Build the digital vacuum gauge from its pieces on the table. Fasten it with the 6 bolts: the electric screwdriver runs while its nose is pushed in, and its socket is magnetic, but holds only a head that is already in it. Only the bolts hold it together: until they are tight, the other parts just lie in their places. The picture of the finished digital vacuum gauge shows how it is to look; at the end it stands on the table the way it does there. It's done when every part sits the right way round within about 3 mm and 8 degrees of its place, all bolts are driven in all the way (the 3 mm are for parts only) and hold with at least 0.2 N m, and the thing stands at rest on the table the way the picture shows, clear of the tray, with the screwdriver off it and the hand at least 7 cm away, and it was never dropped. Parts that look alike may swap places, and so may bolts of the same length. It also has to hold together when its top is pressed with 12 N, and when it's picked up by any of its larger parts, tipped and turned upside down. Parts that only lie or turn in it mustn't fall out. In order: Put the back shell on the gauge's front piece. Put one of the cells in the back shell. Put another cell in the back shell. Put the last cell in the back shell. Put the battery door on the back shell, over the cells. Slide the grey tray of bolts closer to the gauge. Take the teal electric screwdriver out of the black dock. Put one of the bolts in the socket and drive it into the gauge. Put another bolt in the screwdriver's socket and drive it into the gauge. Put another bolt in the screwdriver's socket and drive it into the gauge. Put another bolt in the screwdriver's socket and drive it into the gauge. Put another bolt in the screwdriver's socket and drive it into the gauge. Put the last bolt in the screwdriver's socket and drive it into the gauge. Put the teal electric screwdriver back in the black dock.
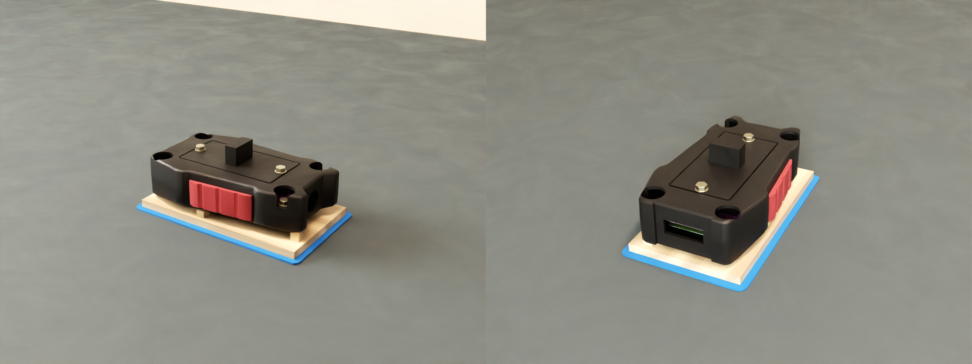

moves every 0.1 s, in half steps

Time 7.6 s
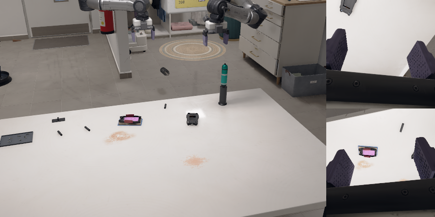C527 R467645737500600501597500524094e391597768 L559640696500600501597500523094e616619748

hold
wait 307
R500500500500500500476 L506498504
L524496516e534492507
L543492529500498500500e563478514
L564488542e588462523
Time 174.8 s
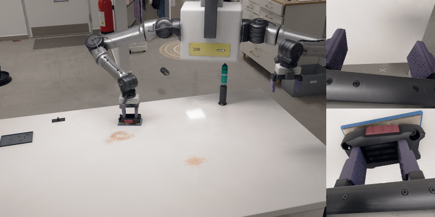C527 R450723665501600500400501504054e405649727 L625666614500600501600500498094e692634658

hold
hold
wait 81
R497490499500502500477
R489468500500508500500
R469456494500520500500
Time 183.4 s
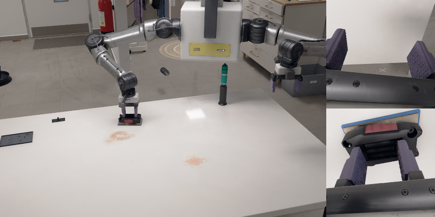C527 R450720665501600500400501507049e404646728 L625666614500600501600500498094e692634658

R438462479500538500500
R419478463500552500500
R414488457500558500500
R418496457500560500500
R423498457501560502500
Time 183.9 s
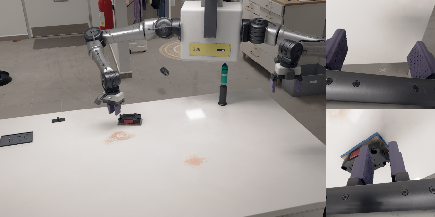C527 R430714656501600500414501550026e403641729 L625666614500600501600500498094e692634658

R428500459501562502500
R430500461498562501500
R432500464498562501500
R433500466500560500500
R432500469501560502500
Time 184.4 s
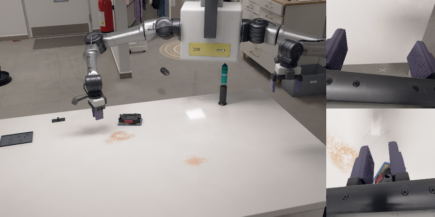C527 R411714646501600500455501589026e404646724 L625666614500600501600500498094e692634658

R432500473501562502500
R430500480501562502500
R427500488498560501500
R425500498498560501500
R426500510500562500500
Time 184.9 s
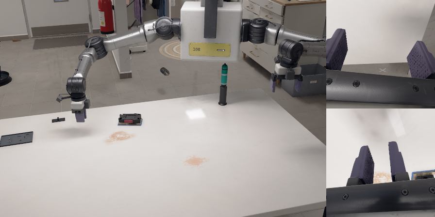C527 R392714641500600499510501599026e405650720 L625666614500600501600500498094e692634658

R427500523501562502500
R431500537501562502500
R440500548500560500500
R449500557500560500500
R451502567501560502500
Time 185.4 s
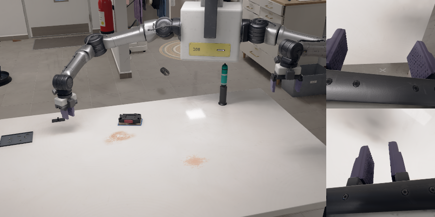C527 R375714652500600500563500578026e404646724 L625666614500600501600500498094e692634658

R448504575501562502500
R444508577500560500500
R440518572500556500500
R444526557500548500500
R455528533500534500500
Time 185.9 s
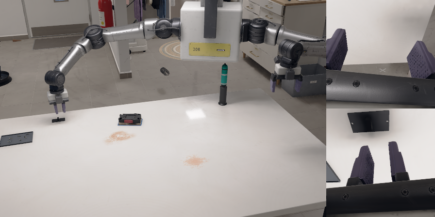C527 R360718670500600500594500535026e403638731 L624666614500600501600500498094e692634658

R471524513500518500500
R488514503500508500500
hold
hold
hold
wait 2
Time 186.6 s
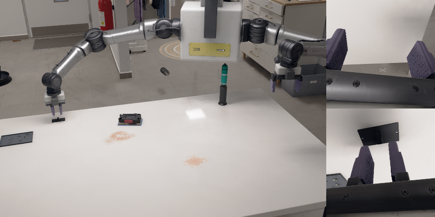C527 R356721672500600500596500527026e404642729 L625666614500600501600500498094e692634658

hold
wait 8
R497512503
R494530507
R496538506500498500500
R499530503
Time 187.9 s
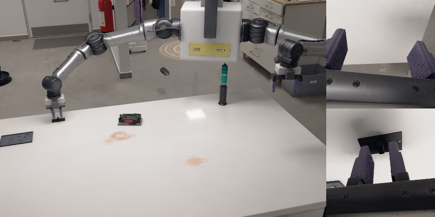C527 R355727673500600500596500527026e404646728 L625666614500600501600500498094e692634658

R499522503
R498518501
R500514500
hold
hold
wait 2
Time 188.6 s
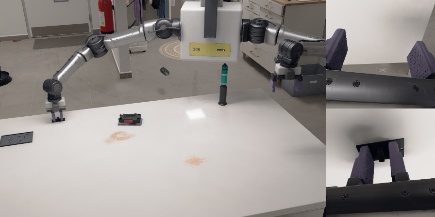C527 R355730673500600500596500528026e405649727 L625666614500600501600500498094e692634658

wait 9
R500500500501500502474
hold
R500500500500500500500
hold
hold
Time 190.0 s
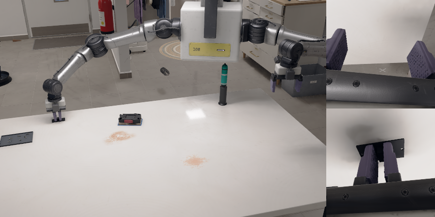C527 R355730673500600500596500527008e405649727 L625666614500600501600500498094e692634658

hold
hold
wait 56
R502498499
R511486484
R522474466500502500500
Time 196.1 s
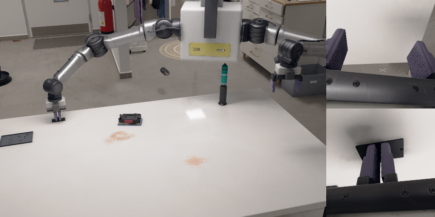C527 R356729672500600500596500528006e405648728 L625666614500600501600500498094e692634658

R542474440500504500500
R560480422500506500500
R569486413500508500500e505518467
R567488414499508498500
R571488423499508498500
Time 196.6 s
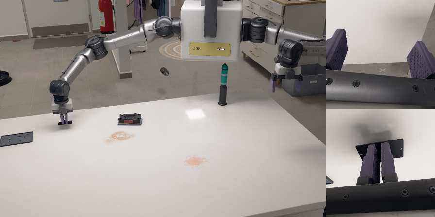C527 R371724652500600500598500522006e406651721 L625666614500600501600500499094e692633658

R581488436500510500500
R594488455500510500500
R601488471500510500500
R604486494502510499500
R603486512501510497500
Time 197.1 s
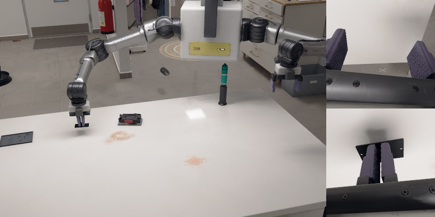C527 R396720642499600500599501513006e406652720 L625666614500600501600500498094e692633658

R602486528499510498500
R601488537499510498500
R599492542501510497500
R596496545501510497500
R598494549500510500500
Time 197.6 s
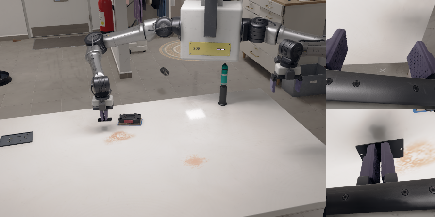C527 R423717651500600500600500503006e404646727 L625666614500600501600500498094e692633658

R601490552502508499500
R600492550501508497500
R594496544501506497500
R576500534500504500500
R553502521500502500500
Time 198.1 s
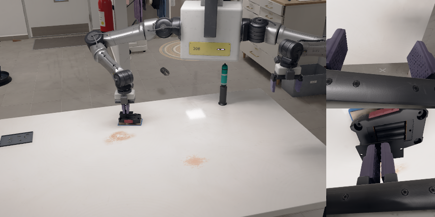C527 R448716663500600500600500497006e404646729 L625666614500600501600500498094e692633658

R526502510
hold
hold
R500500500
hold
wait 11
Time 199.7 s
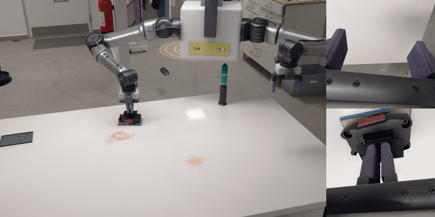C527 R451716665500600500600500496006e405647728 L625666614500600501600500498094e692633658

R499508503500502500500
R496522506e499500498
R496528506
R496520502
R498512501
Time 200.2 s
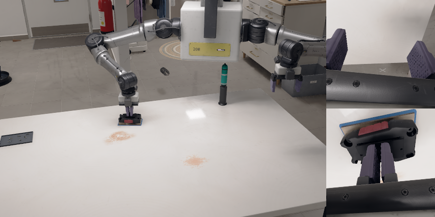C527 R450721666500600500600500495006e405648728 L625666614500600501600500498094e692634658

R500508500
R499506503
R498504501
R498504501
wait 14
R500502500
hold
R501500497
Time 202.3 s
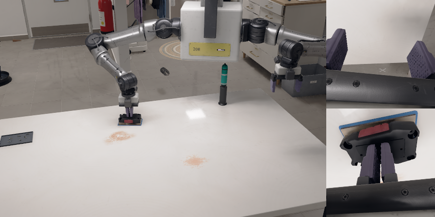C527 R450722666500600500600500496006e405648728 L625666614500600501600500498094e692634658

R501502497
R501502497
R501502497
R502502499
hold
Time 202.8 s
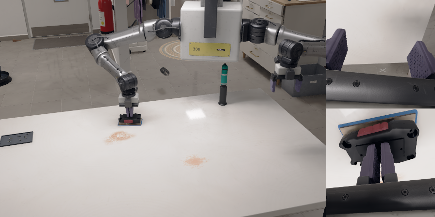C527 R450722665500600500600500495006e405649728 L624666614500600501600500498094e692634658

hold
R501502502
hold
R499502503
hold
hold
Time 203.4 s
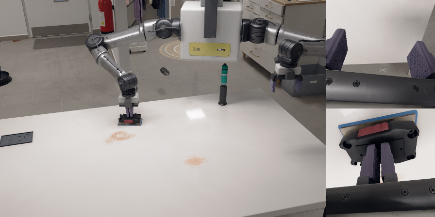C527 R450722666500600500600500496006e405649728 L625666614500600501600500498094e692634658

R498502501
hold
R500502500
hold
hold
hold
R500504500
hold
R501504502
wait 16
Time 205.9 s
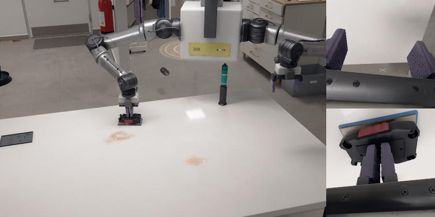C527 R450722666500600500600500496006e405649728 L625666614500600501600500498094e692634658

R503502501
R502502499
hold
R502502499
R504502498
hold
R503502501
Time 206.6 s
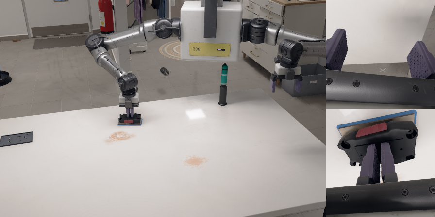C527 R451722665500600500600500496006e405649728 L625666614500600501600500498094e692634658

hold
R499500503
R498500501
R497500499
hold
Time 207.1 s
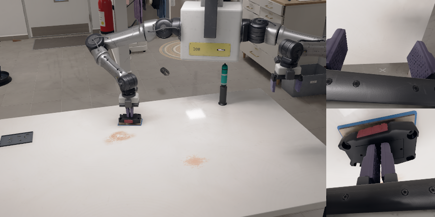C527 R450722666500600500600500496006e405649728 L625666614500600501600500498094e692634658

hold
R499498498
hold
hold
R502500499
hold
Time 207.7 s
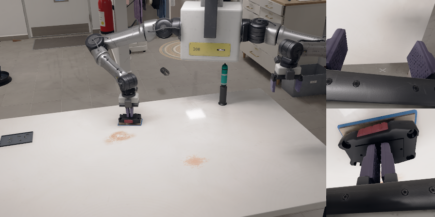C527 R450722665500600500600500496006e405649728 L625666614500600501600500498094e692634658

R500502500
hold
R500504500
hold
hold
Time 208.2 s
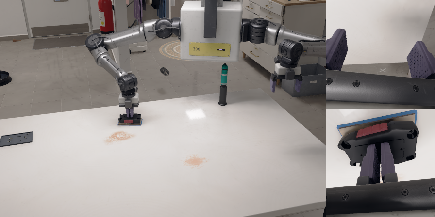C527 R451722665500600500600500496006e405649728 L624666614500600501600500498094e692634658

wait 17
R500502500500500500515
hold
hold
hold
hold
hold
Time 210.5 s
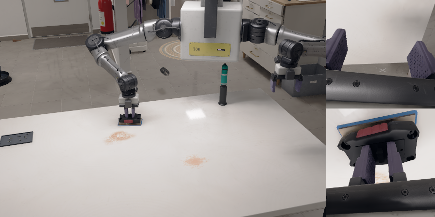C527 R451722665500600500600500496021e405649728 L625666614500600501600500498094e692634658

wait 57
R500494500500500500538
R498474501
R488454497498496501500
R458452479495488504500
R429460463490480507500
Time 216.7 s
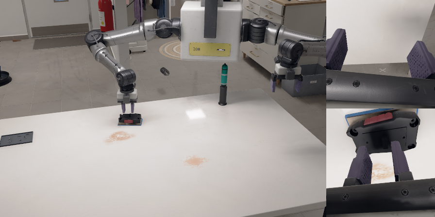C527 R447715664499600499600501500036e404643729 L625666614500600501600500498094e692634658

R414474448487474510500
R410488443488472512500
R415498441489472514500
R420500441489472516500
R423502444491470519500
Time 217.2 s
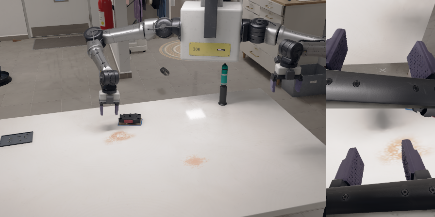C527 R424711649490599486596513524059e403641729 L625666614500600501600500498094e692634658

R424504446492470521500
R427504449494470522500
R430500450494472522500
R433500451497472523500
R434500453498470525500
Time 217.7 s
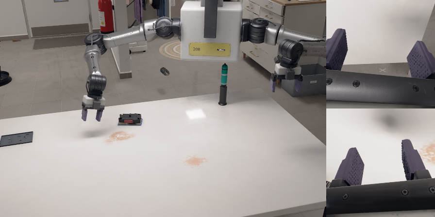C527 R405712635476594477582532547059e405647724 L625666614500600501600500498094e692634658

R434498454501470528500
R434496454503472527500
R435498456506472528500
R435498456506472530500
R434498459508474529500
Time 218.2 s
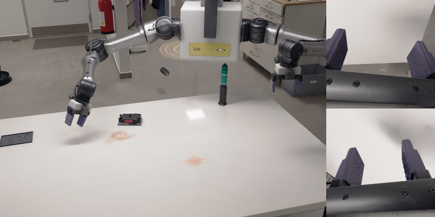C527 R387711623461587471556548568059e407653716 L625666614500600501600500498094e692634658

R431500462511474530500
R427502468514474531500
R426502476515474530500
R425500487517476530500
R422500501520476531500
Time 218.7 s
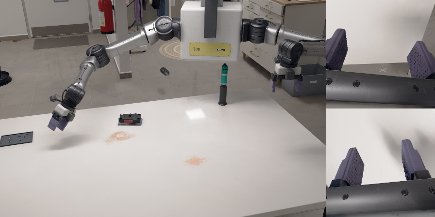C527 R367711615445578471525549584059e409657707 L625666614500600501600500498094e692634658

R420500522523476532500
R422500541524476531500
R429498557526478530500
R436498569528480529500
R438498577529480527500
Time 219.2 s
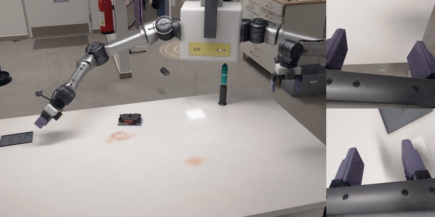C527 R347710627431567474494531595059e407654711 L625666614500600501600500498094e692634658

R436504578531480526500
R432516569530484524500
R434528555527486521500
R449532529520490515500
R466528506513494510500
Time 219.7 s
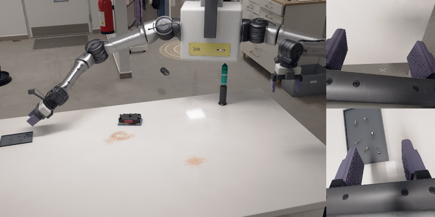C527 R330715643421558479477503597059e407654714 L625666614500600501600500498094e692634658

R483518496
hold
hold
hold
hold
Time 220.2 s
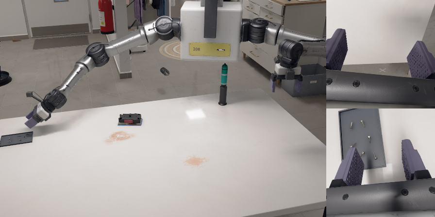C527 R328717642420557480476501597059e408656711 L625666614500600501600500498094e692634658

hold
hold
hold
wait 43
R500502500501500502460
R497512499499500507460
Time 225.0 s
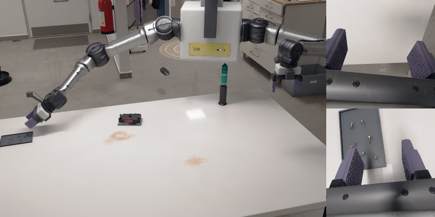C527 R328717642420556480476500597059e408656711 L625666614500600501600500498094e692634658

R495524498497498514460
R494530496495498519500
R492530497494498522500
R495528498496498517460
R499524498499498507468
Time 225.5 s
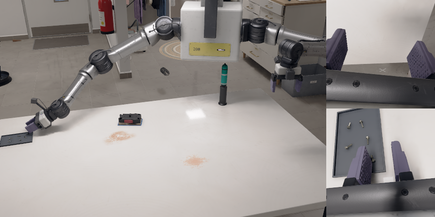C527 R326725641413543476474500597028e412664707 L625666614500600501600500498094e692634658

R502518499499500503500
R500512500
R500510500
R500510500
R503512501
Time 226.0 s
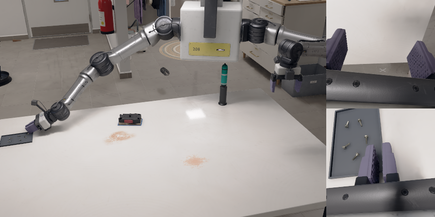C527 R325727641412541476474501597010e414667705 L624666614500600501600500498094e692634658

hold
hold
hold
hold
hold
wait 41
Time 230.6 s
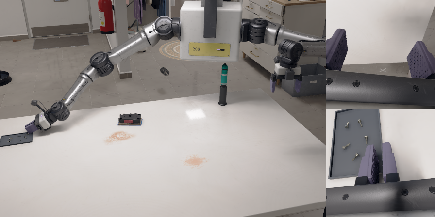C527 R325727641412541476474501597010e414667705 L624666614500600501600500498094e692634658

hold
hold
hold
hold
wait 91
R507510501
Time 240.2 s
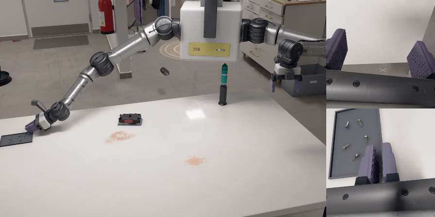C527 R325727641412541476474501597010e414667705 L624666614500600501600500498094e692634658

R507506501
R505506502502500499490
hold
hold
hold
